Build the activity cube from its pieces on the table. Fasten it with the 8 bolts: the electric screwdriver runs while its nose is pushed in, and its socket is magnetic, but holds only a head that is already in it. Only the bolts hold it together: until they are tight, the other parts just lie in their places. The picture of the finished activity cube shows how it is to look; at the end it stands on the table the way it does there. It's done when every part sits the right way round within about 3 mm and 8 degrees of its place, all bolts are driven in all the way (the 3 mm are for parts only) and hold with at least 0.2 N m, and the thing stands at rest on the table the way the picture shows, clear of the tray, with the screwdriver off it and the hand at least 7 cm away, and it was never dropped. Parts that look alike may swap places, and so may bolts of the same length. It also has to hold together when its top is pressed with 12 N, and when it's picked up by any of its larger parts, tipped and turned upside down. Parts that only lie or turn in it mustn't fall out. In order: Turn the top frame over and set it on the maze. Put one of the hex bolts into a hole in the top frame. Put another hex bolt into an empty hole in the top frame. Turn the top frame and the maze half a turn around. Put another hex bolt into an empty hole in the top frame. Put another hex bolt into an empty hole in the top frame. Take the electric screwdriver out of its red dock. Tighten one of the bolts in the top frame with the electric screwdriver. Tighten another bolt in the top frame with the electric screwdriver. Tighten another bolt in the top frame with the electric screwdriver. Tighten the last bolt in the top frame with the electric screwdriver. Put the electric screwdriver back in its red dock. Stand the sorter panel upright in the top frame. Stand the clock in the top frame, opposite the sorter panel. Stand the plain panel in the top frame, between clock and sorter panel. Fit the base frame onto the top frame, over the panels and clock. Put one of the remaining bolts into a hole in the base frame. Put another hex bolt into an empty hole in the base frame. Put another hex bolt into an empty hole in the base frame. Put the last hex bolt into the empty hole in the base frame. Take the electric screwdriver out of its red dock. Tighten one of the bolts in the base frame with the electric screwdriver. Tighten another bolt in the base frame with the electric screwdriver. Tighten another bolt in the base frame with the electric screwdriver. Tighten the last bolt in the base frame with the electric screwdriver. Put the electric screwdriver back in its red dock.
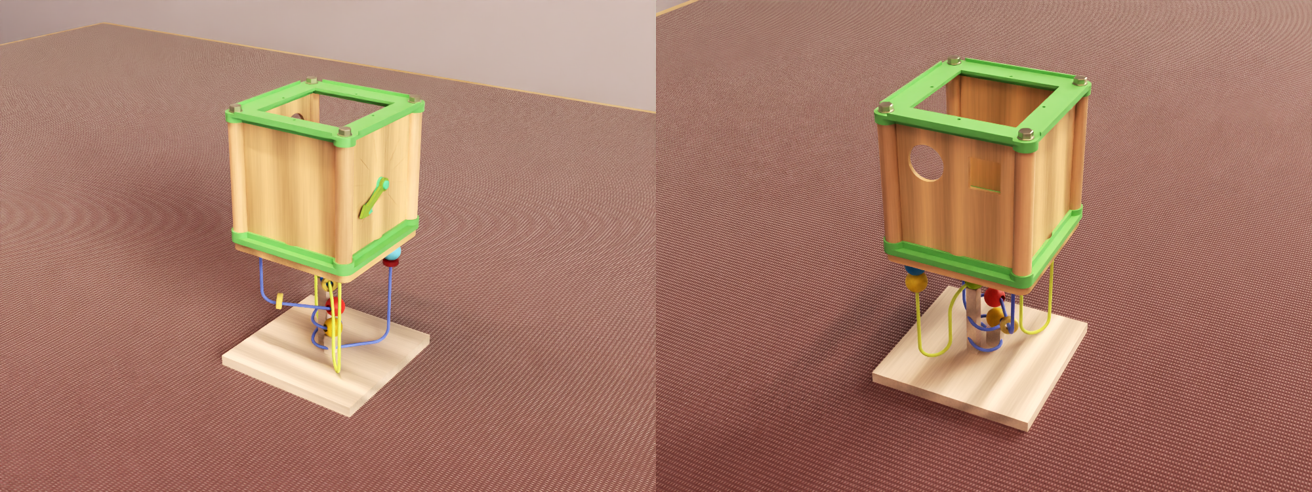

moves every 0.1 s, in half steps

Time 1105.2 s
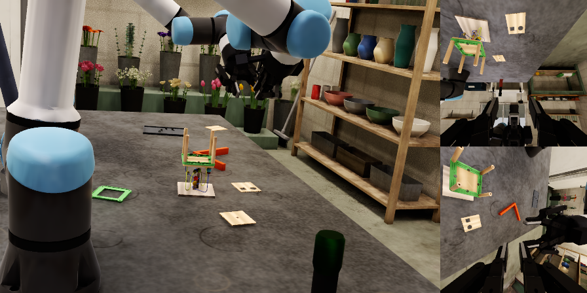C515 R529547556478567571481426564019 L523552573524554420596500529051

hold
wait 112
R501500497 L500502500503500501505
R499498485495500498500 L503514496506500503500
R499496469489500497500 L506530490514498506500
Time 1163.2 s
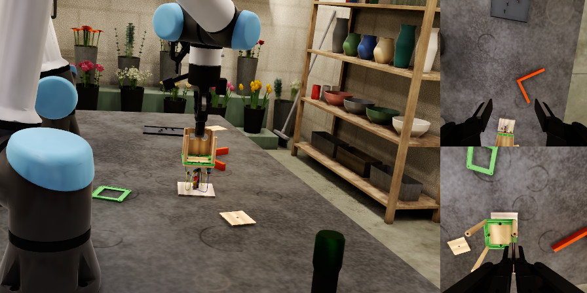C515 R496575555501600500488500599001 L485551623500600501596500529069

R500502496
hold
hold
R500502500
R499502503
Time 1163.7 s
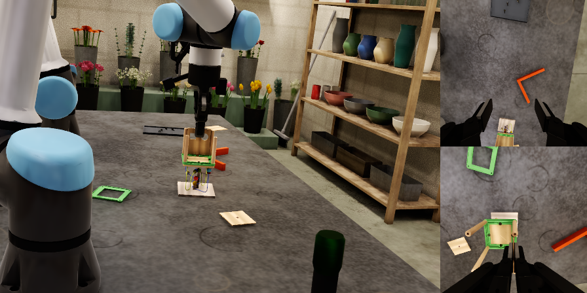C515 R496575555501600500488500599001 L485551623500600501596500529069

R499504503
R499504503
hold
hold
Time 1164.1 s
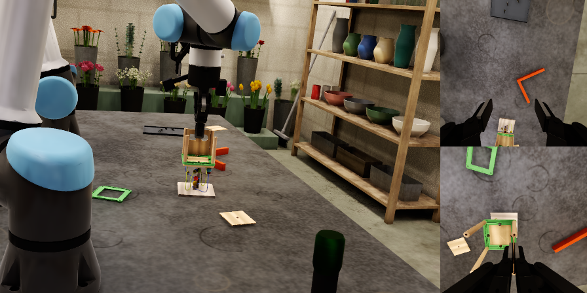C515 R496576556501600499488501599001 L485551623500600501596500528069

R500500500
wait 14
R499500503495500498500
R498498505487500498500
R499498507483500498500
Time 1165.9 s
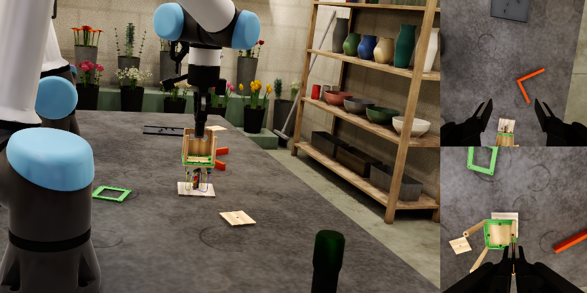C515 R496576556501600495488505599001 L485551623500600501596500529069

R500500509481500499514
R499500507486500499508
hold
hold
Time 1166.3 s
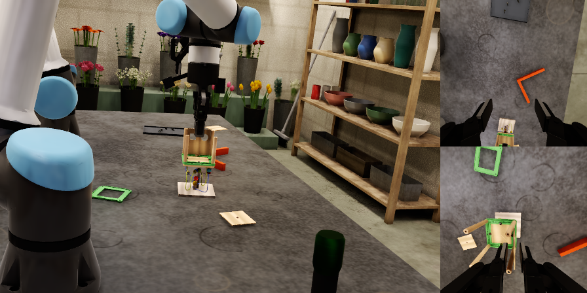C515 R496575558502599486488514598020 L485551623500600501596500528069

L500500500
hold
hold
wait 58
R500498500
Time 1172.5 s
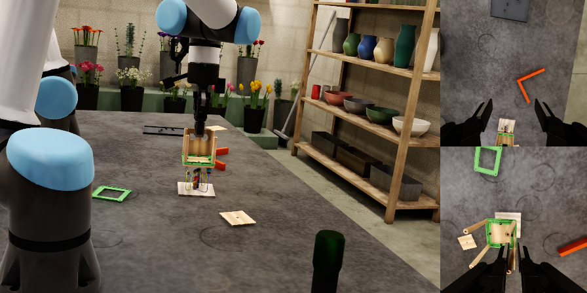C515 R496575558502599486489514598014 L485551623500600501596500529069

R500492500
R501480502
R501466502500496500500
R504456495501490502504
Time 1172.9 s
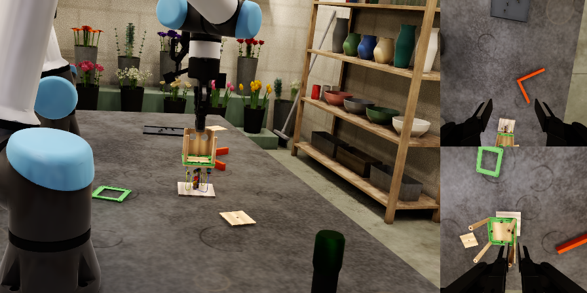C515 R496571558503599486487514598014 L485551623500600501596500529069

R512448484503478505500
R520446469504464507507
R526450452504452507500
R531462440507444508509
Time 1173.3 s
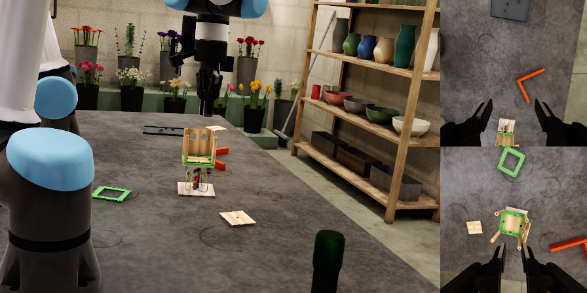C515 R499560552501599489463510592025 L485551623500600501596500529069

R536476433507440510500
R539496429508440507508
R540514431507440505500
R537532434507438505508
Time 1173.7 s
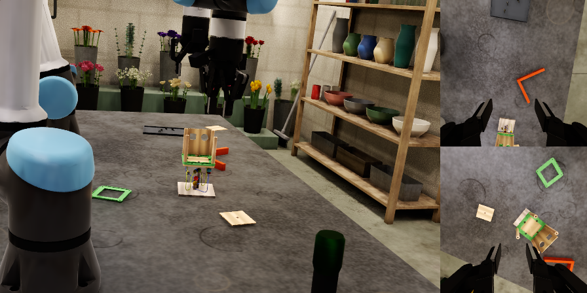C515 R507559537499600496426502567042 L485551623500600500596500529069

R533544439508438502500
R529554441510438501506
R526560447510440501500
R524566453509440500505
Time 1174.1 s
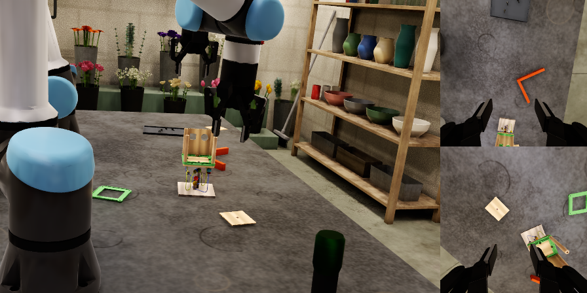C515 R514570524496600503404496527055 L485551623500600500596500529069

R522568456510440497500
R520572457510440497505
R519574460510440497500
R516570466510446497503
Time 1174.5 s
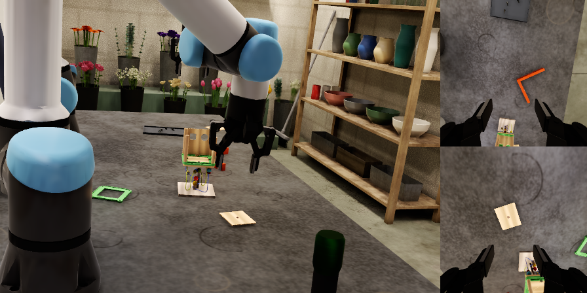C515 R518585515495599509402496482064 L485551623500600501596500529069

R513568473509456495500
R508564482507468496500
R505554493504484498500
R503542496502494499500
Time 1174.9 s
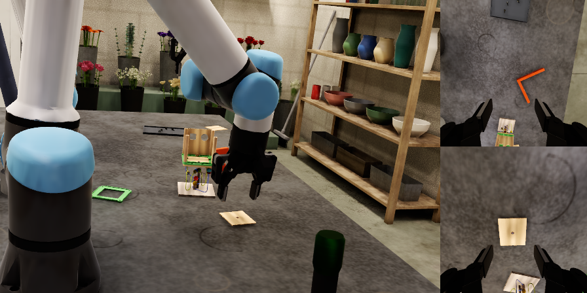C515 R520599510494599513409499458066 L485551623500600501596500529069

R499528498
R500514500499500498500
R501506502
hold
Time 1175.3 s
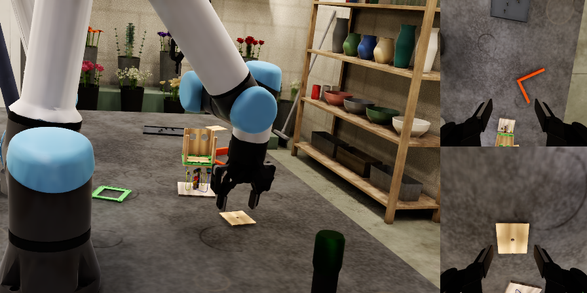C515 R520603510494599512410500457066 L485551623500600501596500529069

R500500500
hold
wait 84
R502502499494500497500
R503504496485500492497
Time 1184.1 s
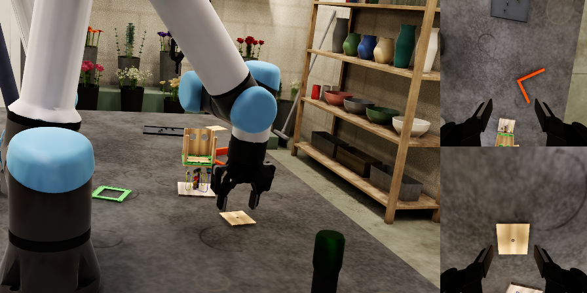C515 R521603510496600509410500457066 L485551623500600501596500529069

R503506494475500488500
R503506494470500487495
R506504494469500485500
R506504494471500484500
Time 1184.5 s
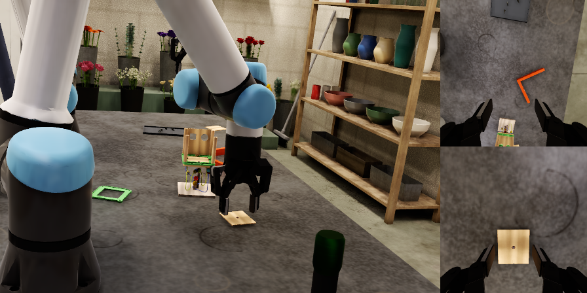C515 R522604509504599491409500457061 L485551623500600501596500528069

R503506496475500486500
R501508497481500490500
R501510497
R499510498497500499503
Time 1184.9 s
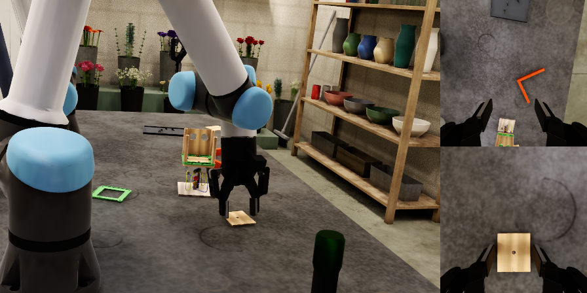C515 R522606508511597477409500458061 L485551623500600501596500528069

R500508500498500501503
R500504500
R500504500500500500496
hold
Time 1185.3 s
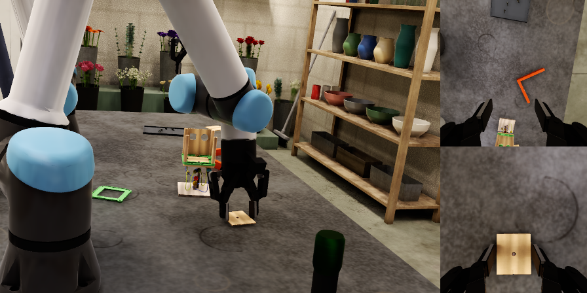C515 R522607508511597476409500458059 L485551623500600501596500529069

R500502500
R500502500
R500504500
R500504500
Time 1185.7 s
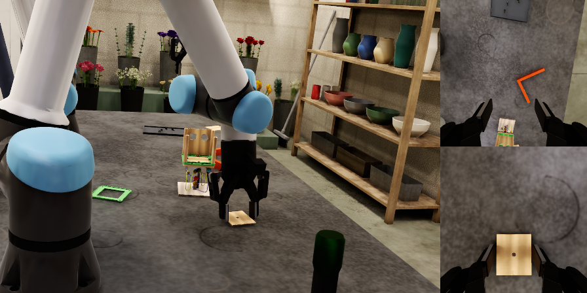C515 R522608508511597476409500458060 L485551623500600501596500528069

hold
R500500500
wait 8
R498500501500500500491
hold
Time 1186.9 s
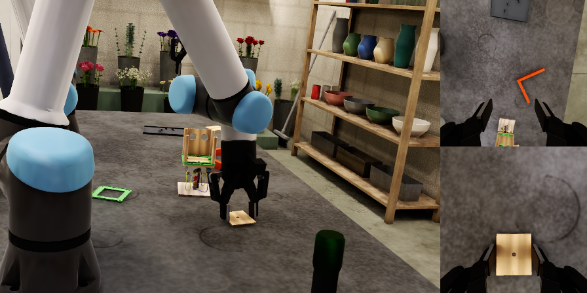C515 R522608508511597476409500458055 L485551623500600501596500529069

hold
hold
hold
R499502498500500500495
hold
R500502500
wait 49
R500498500 L503500496499502498497
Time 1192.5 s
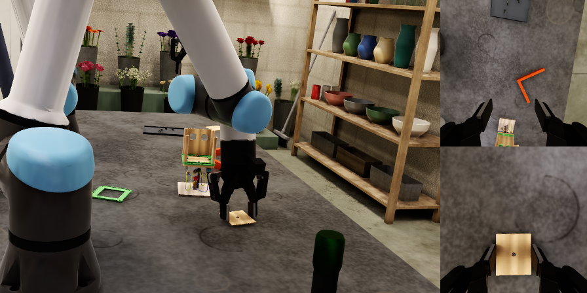C515 R522608508511597477409500458055 L485551623500600501596500529069

R500490500 L509496486495508496507
R500480500 L515492474491518491490
R500466500500502500500 L526488456485530485500
R501456502503506501500 L534484441481540481492
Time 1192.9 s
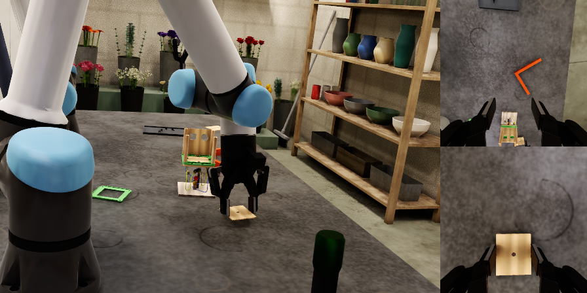C515 R522604508511597477409500458055 L488549618506600494599495516058

R503450510507518501500 L543480429479550473500
R504450516513530502500 L549478422477554467491
R503456523518544504500 L549482419477554462500
R505462527522554506500 L548486420478552460491
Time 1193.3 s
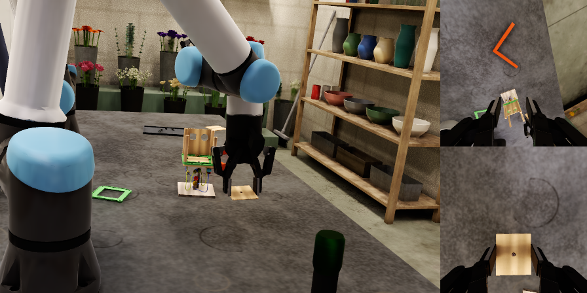C515 R522593511506598484402503479055 L498545601521594474594474480042

R505466529523560508500 L548488420482550458500
R505464529522562511500 L549488419484548454491
R505468527521562514500 L548494420487546450500
R507468530520562516500 L545496419489542449494
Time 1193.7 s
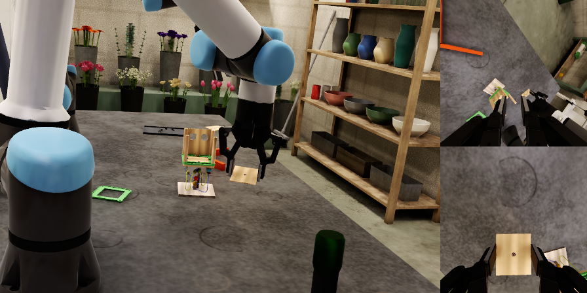C515 R523587517497600497402497518055 L507544586534583456573448457025

R505468531518562520500 L542502425491534457500
R505466531516562521500 L540508435493526465500
R505468531513560525500 L534516450495516478500
R506468533512558526500 L526518463495506487500
